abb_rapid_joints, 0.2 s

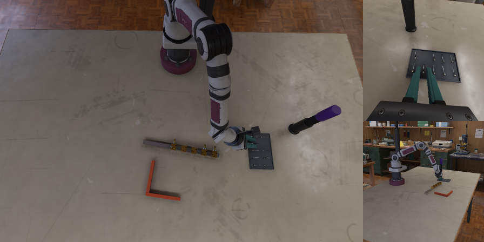R joints -18 58 94 65 50 27, 408 308 19, 0 71 -71, 100 0 0, 16. Camera 559 9 781, -30 1 -95, -1 100 1
MoveAbsJ [-18.4,58.1,93.6,65.4,50.3,27.4], vmax, fine, tool0;
g_MoveTo 16.0;

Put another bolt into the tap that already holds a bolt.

MoveAbsJ [-18.4,58.3,93.5,65.7,50.2,27.2], vmax, fine, tool0;
